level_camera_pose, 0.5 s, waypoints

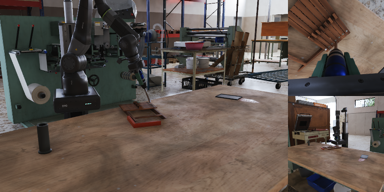R -13 257 1453, 33 94 11, 28 -21 94, 36. Base. Camera 420, 0 23 97, 100 1 0
R497564613533594511528479594036 B500500500

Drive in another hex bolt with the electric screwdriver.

R507558613506600502532496595026
